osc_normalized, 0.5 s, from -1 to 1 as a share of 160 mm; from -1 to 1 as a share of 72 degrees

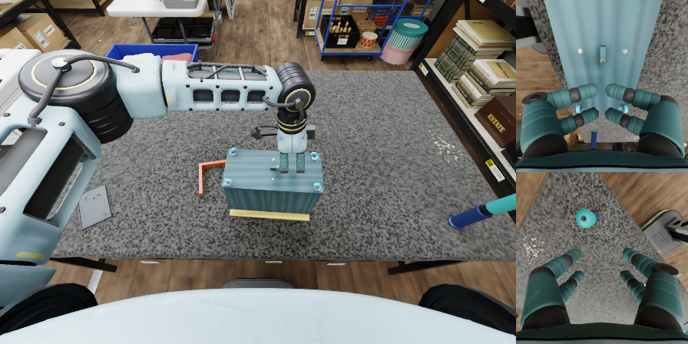R 356 -607 1062, 0 1 -100, -71 70 1, 56, tips 18 -36 131, 19 36 131, -19 36 131, -19 -36 131. L 435 -92 990, -1 -14 -99, 100 -7 0, 7, tips 19 12 109, 19 -12 109, -19 -12 109, -19 12 109. Base. Head 0 58. Camera 122 -3 1440, 53 0 -85, 0 -100 0

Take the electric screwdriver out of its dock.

[-0.082, -0.265, -0.041, 0.001, 0.002, 0.001, 0.00, 0.000, 0.000, 0.000, 0.000, 0.000, 0.000, 0.000, 0.000, 0.000, 0.000, 0.000, 0.000, 0.000, 0.000, 0.000, 0.000, 0.000, 0.000, 0.87, 0.000, 0.000, 0.000, 0.000, 0.000, 0.000, 0.000, 0.000, 0.000, 0.000, 0.000, 0.000, 0.000, 0.000, 0.000, 0.000, 0.000]
